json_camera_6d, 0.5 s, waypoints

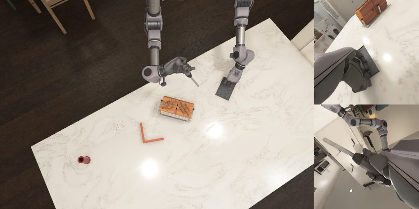R 170 -159 1028, 70 38 -60, 59 -78 21, 0, tips 63 97 78, 20 33 77, 5 29 63, -10 28 60, -27 40 71. L 483 -163 1462, 0 29 96, 50 -83 25, 1, tips 15 -35 108, 22 -59 110, 5 -44 74, -11 -40 66, -27 -37 59. Base. Camera 1358, 0 -29 -96
{"right": {"position": [0.170, -0.159, 1.028], "rotation": [0.389, 0.502, 0.772, 0.594, -0.777, 0.206], "gripper": 0.000, "thumb": [0.063, 0.097, 0.078], "index": [0.020, 0.033, 0.077], "middle": [0.005, 0.029, 0.063], "ring": [-0.010, 0.028, 0.060], "little": [-0.027, 0.040, 0.071]}, "left": {"position": [0.483, -0.163, 1.462], "rotation": [-0.865, -0.478, 0.151, 0.501, -0.828, 0.251], "gripper": 0.001, "thumb": [0.015, -0.035, 0.108], "index": [0.022, -0.059, 0.110], "middle": [0.005, -0.044, 0.074], "ring": [-0.011, -0.040, 0.066], "little": [-0.027, -0.037, 0.059]}, "base": [0.000, 0.000, 0.000]}

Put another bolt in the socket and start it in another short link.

{"right": {"position": [0.169, -0.159, 1.028], "rotation": [0.386, 0.501, 0.774, 0.594, -0.777, 0.207], "gripper": 0.000, "thumb": [0.066, 0.095, 0.080], "index": [0.020, 0.033, 0.072], "middle": [0.005, 0.031, 0.060], "ring": [-0.010, 0.030, 0.057], "little": [-0.028, 0.040, 0.070]}, "left": {"position": [0.477, -0.154, 1.464], "rotation": [-0.865, -0.478, 0.150, 0.501, -0.828, 0.252], "gripper": 0.002, "thumb": [0.015, -0.034, 0.108], "index": [0.022, -0.059, 0.110], "middle": [0.005, -0.044, 0.074], "ring": [-0.011, -0.040, 0.066], "little": [-0.027, -0.037, 0.060]}, "base": [0.000, 0.000, 0.000]}
